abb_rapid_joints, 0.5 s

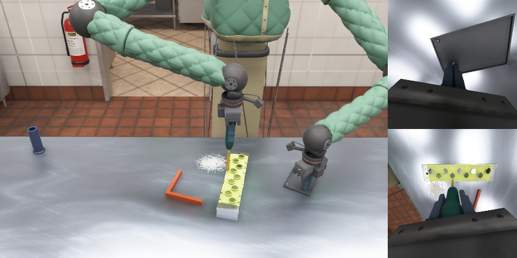R joints 79 42 -102 114 -107 75 -14, 656 -113 203, 1 2 -100, 100 -1 1, 34. L joints 43 37 -70 96 52 -82 86, 707 157 15, 1 -1 -100, -53 85 -1, 2. Torso joints 848. Base. Camera 1617 -223 877, -83 -1 -56, -1 100 0
T_ROB_R: MoveAbsJ [79.0,41.5,-102.2,114.3,-106.5,74.7,-14.0], vmax, fine, tool0;
T_ROB_R: g_MoveTo 34.0;
T_ROB_L: MoveAbsJ [42.6,37.1,-69.9,95.9,52.1,-82.3,86.4], vmax, fine, tool0;
T_ROB_L: g_MoveTo 2.5;
Set_torso [848.4];
Set_base [0.0,0.0,0.0];

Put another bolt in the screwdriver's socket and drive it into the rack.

T_ROB_R: MoveAbsJ [78.9,41.6,-102.2,114.6,-106.7,74.6,-13.8], vmax, fine, tool0;
T_ROB_R: g_MoveTo 0.0;
T_ROB_L: MoveAbsJ [42.6,37.1,-69.9,95.9,52.0,-82.2,86.4], vmax, fine, tool0;
T_ROB_L: g_MoveTo 0.0;
